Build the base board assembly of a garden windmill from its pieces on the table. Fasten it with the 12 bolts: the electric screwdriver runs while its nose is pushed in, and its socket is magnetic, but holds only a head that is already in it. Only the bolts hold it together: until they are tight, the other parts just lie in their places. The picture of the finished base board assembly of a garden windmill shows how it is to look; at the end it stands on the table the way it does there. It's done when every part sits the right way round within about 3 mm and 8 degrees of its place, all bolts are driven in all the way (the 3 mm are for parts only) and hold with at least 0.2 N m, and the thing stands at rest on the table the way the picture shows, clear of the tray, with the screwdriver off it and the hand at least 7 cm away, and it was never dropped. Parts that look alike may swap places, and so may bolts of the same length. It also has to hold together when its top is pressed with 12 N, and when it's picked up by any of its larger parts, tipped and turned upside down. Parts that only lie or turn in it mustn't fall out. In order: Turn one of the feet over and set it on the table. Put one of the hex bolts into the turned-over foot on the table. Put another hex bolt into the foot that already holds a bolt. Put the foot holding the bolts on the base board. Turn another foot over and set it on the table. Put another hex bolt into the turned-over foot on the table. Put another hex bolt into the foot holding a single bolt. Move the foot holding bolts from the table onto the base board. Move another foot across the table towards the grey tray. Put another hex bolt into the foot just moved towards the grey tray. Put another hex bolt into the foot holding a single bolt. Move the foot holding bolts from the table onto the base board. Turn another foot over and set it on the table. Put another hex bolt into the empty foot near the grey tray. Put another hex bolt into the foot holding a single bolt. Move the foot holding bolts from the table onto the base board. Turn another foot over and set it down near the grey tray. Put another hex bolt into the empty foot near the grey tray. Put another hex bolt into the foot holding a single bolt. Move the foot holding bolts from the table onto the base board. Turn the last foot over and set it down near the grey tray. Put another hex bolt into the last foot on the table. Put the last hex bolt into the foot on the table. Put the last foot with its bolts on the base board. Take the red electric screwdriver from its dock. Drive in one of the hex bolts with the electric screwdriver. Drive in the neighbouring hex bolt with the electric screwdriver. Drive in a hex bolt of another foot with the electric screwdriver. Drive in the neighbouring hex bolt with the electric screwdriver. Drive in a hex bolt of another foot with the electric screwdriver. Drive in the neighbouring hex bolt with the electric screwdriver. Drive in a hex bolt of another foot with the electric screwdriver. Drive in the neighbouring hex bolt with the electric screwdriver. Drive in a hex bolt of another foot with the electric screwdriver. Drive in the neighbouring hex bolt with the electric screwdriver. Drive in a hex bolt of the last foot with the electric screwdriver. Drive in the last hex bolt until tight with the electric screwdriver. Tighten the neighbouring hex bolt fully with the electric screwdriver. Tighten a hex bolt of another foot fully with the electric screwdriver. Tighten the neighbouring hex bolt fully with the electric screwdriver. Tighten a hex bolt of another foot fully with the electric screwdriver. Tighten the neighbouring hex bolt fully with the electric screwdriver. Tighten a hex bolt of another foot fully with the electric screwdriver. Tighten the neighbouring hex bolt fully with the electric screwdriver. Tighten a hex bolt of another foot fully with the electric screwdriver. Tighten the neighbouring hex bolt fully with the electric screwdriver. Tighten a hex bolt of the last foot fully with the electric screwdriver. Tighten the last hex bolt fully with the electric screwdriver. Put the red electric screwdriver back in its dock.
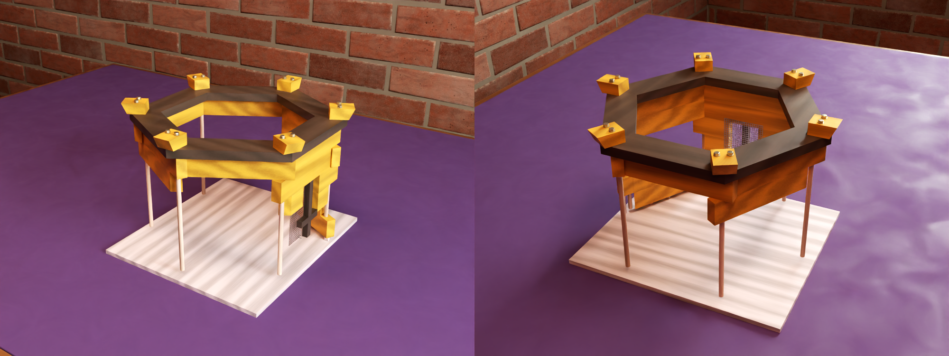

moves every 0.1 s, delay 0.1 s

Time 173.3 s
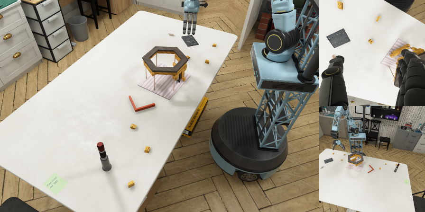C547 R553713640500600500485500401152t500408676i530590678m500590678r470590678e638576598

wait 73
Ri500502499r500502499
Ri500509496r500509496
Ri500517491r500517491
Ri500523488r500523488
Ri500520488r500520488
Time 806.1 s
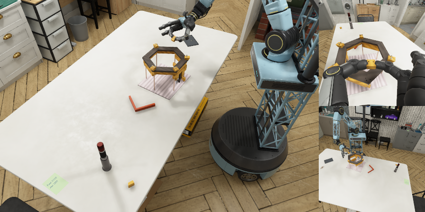C547 R524718603431540439433499575014t500478658i530610668m500516660r470610667e624589613

R501520502483500517500
R501519502485500515500
R502518501487500513500
R501515500490500510500
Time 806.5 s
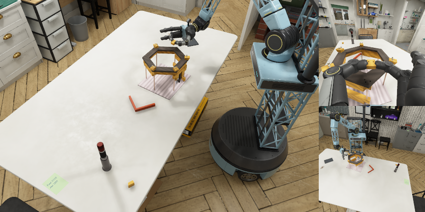C547 R525725603426509434433499574014t500478658i530610668m500516660r470610667e615608631

R500509500494501505500
hold
hold
hold
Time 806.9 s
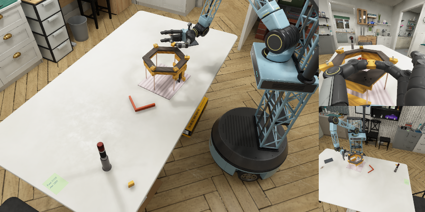C547 R525727603425499434434500575014t500478658i530610668m500516660r470610667e613618639

Rm500496498
hold
hold
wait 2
R500504500
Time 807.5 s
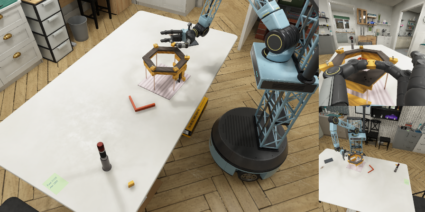C547 R525728603425500434434500575014t500478658i530610668m500516660r470610667e613618639

R500509500500499500500
R500511500
R499509500
R499507500
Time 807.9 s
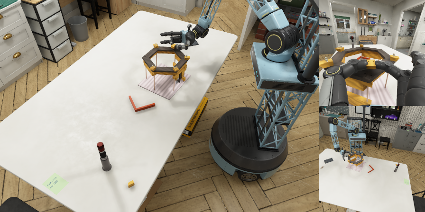C547 R525731603426499433433500574014t500478658i530610668m500516660r470610667e612621641

R500506500500500499500
R500504501
R500502501
R500502500
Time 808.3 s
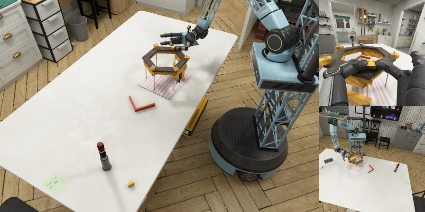C547 R525733604426500433433501574014t500478658i530610668m500516660r470610667e611623642

hold
hold
hold
hold
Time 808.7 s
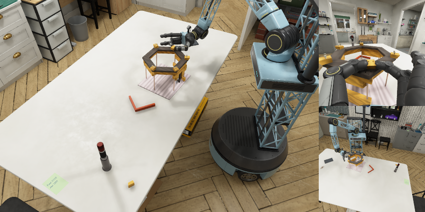C547 R525734604426500433433501574014t500479658i530610668m500516660r470610667e611623642

Rm500497499
Rt500501500i500501499m500499500r500501500
Rt500499500i500503498m500502500r500503498
Rt500498500i500505497m500503499r500504497
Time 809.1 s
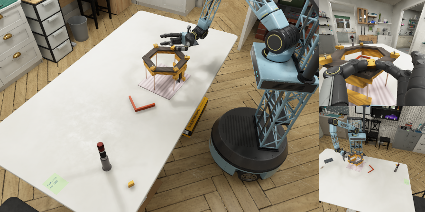C547 R525734604426500433433501574015t500479658i530610667m500517661r470611667e611623642

hold
Rt500497500i500503498m500502499r500503498
Rt500495500i500505496m500504500r500506496
Rt500492500i500507495m500507500r500507495
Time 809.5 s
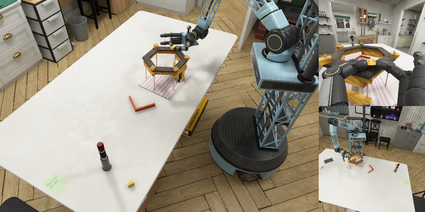C547 R525734604426500433433501574021t500477658i530615664m500521660r470616664e611623642

Ri500507494r500507495
Ri500505496
Rt500499500r500503497
Ri500503497
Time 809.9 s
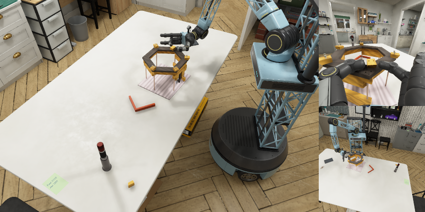C547 R525734604426500433433501574034t500470658i530621660m500527660r470623659e611623642

Ri500504496r500503497
Rr500505496
Ri500505496
Rr500503497
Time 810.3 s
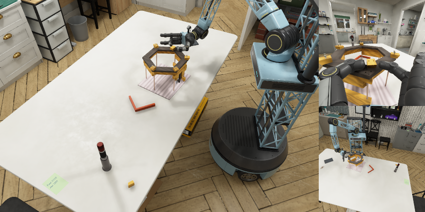C547 R525734604426500433433501574034t500470657i530621660m500528660r470623658e611623642

Ri500503497
hold
hold
hold
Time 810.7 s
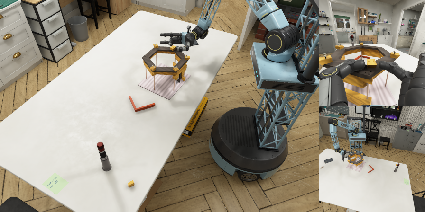C547 R525734604426500433433501574034t500470658i530625657m500528660r470625657e611623642

hold
hold
hold
hold
hold
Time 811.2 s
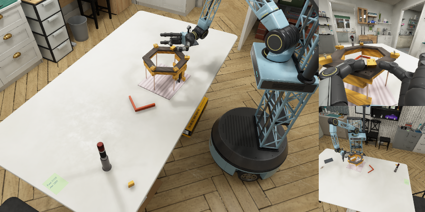C547 R525734604426500433433501574034t500470658i530625656m500528660r470625657e611623642

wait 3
Rt500499501m500501500
R500496500503500498500
R499493500507499494500t500499500
R499492498513498489500e514462479
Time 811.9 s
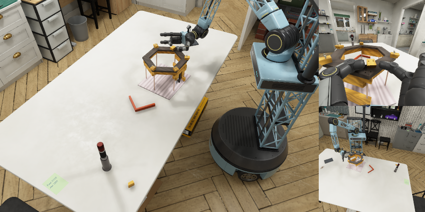C547 R524733604426504433433500574035t500470658i530625656m500528660r470625657e611622641

R498494498519497484500e526455478
R499494499522497482500e525452469
R499494499523497481500
R497494497523497481500
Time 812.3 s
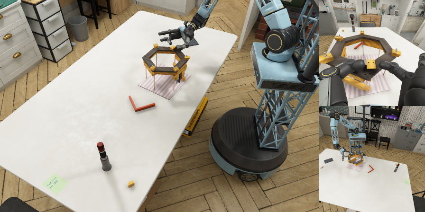C547 R524731603433536435430497571036t500469658i530625656m500528660r470625656e619605631

R497493497524497482500
R498494498524497483500
R498495497523498483500e500472447
R497496497521499485500
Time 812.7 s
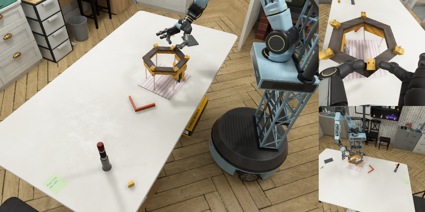C547 R524730603449570450426493567036t500469658i530625656m500528660r470625656e619589608

R497496497519499487500e497485459
R497497497517499489500
R497498498514499491500
R498498498509499494500
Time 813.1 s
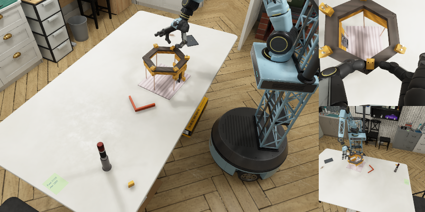C547 R523729602464589471424490564036t500469658i530625656m500528660r470625656e617581588

hold
hold
hold
hold
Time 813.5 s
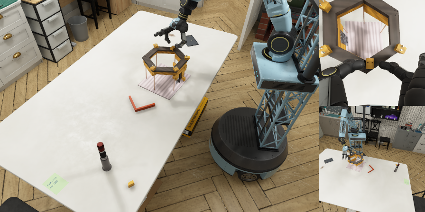C547 R523729602467591474423490563036t500469658i530625656m500528660r470625656e617581586

hold
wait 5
R500502500
R500506500
R500510500500501500500
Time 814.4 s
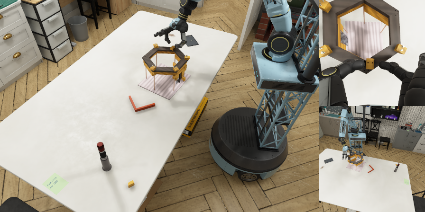C547 R523729602467591474423490563036t500469658i530625656m500528660r470625656e616581586

R500511500
R500510499500501500500
R500507499
R500506500501501500500
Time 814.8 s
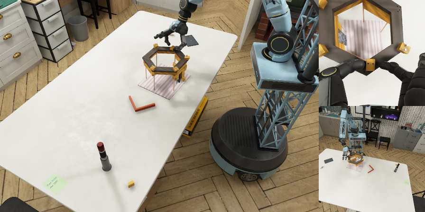C547 R522733602467591475424490564036t500469658i530625656m500528660r470625656e614583587

R500504500
R501503500
R500502500
R500502500
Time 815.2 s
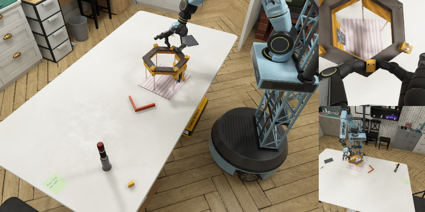C547 R523735602466591476424489564036t500470657i530625656m500528660r470625656e613583588

R500502500
hold
hold
Rt500499502
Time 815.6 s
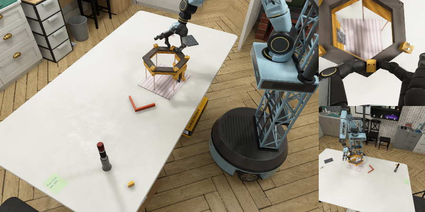C547 R523735602467591475424490565036t500470657i530625656m500528660r470625656e613583588

Rt500501501m500498499
Rt500505501m500495500
Rm500495500
Rm500495500
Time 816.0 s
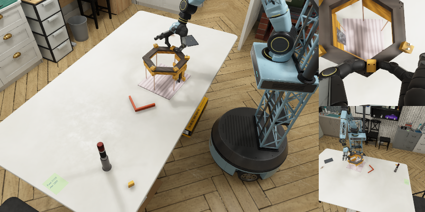C547 R523735602467591475424490565033t500470657i530625656m500527660r470625656e613583588

Rm500495500
Rt500502501m500495500
Rt500503500m500495500
Rm500495500
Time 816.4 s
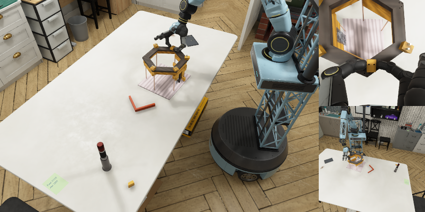C547 R523735602467591476424490565023t500475657i530625656m500521660r470625656e613583588

Rt500500501m500501500
Rt500501500i500497502m500496498r500497502
Ri500493506r500493506
Ri500493506r500493506
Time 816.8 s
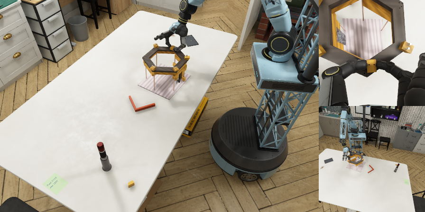C547 R523735602467591475424490565019t500476657i530623658m500519660r470623658e613583588

Ri500494505r500494505
R500501500i500493505r500493505
Ri500493505m500497499r500493505
Rt500501500
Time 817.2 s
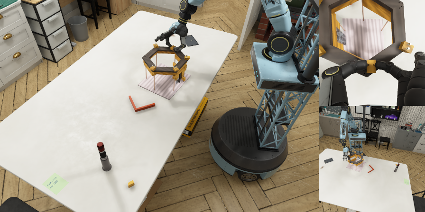C547 R523735602467591475424490565017t500477657i530615665m500517659r470615665e613583588

hold
Rm500497499
Ri500499501r500499501
R500501500500500500500
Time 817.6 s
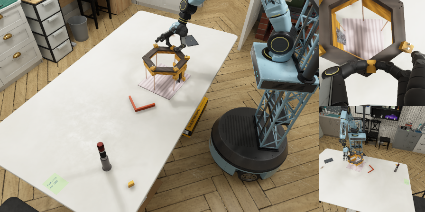C547 R523735602466591475424490565017t500477657i530611667m500517660r470611667e613583588

hold
hold
hold
R501497500
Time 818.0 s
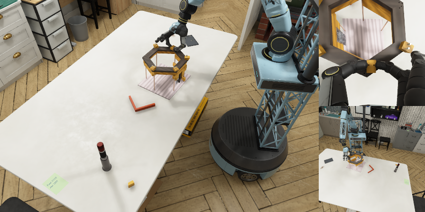C547 R523735602467591475424490565017t500477657i530611668m500517660r470611668e613583588

R502491501
R507489508500498500500
R516491517500494500500t500502500m500497499
R525497528500489500500
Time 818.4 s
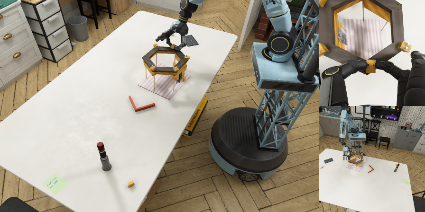C547 R524733603467591475424490564017t500477657i530611668m500517660r470611668e615582587

R531504534500482500500
R534509537500476500500
R535511538499473500500
R534513538499471500500
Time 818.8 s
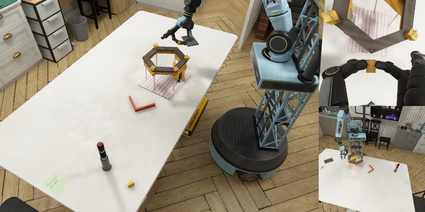C547 R536734616473591468411489543016t500477658i530611668m500517660r470611668e619583596

R532515536500469500500
R529519534500468499500
R527523531500469499500t500502499
R525529527500469499500
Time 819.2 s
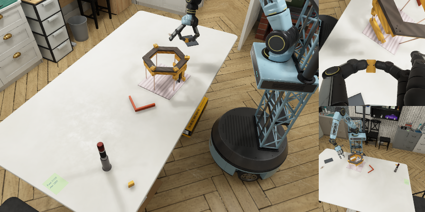C547 R551740630489591459401488501016t500477658i530611668m500517660r470611668e618590610

R522534524501469499500
R517540519501469500500
R512547514500470500500
R508549508500472499500
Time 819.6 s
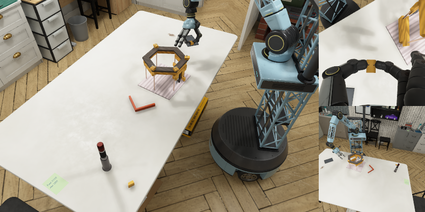C547 R561753641508591459410488457016t500477658i530611668m500517660r470611668e612602622

R503546504501477499500
R500538500501483500500
R500530499501488500500
R500522499501492500500
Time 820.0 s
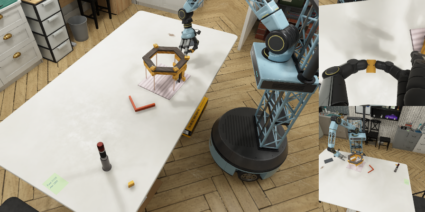C547 R563772643522590463430488430016t500477658i530611668m500517660r470611668e603616629

R500516500501495501500
R500512500501497501500m500497499
R500510500
R500507500
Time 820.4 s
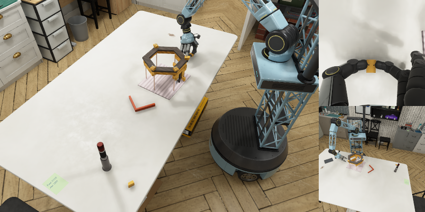C547 R563780643525591465436488424016t500477658i530611668m500517660r470611668e599621631

R500505501
R500503501
R500503500
R501502499
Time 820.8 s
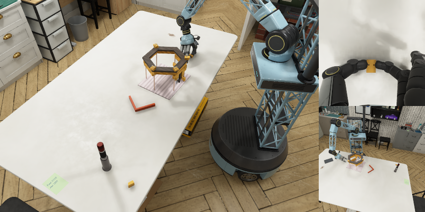C547 R563782643524591466437488424016t500477658i530611668m500517660r470611668e599623631

hold
R500501499
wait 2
Rm500498499
Rt500501500m500499500
Rt500499500m500501500r500500501
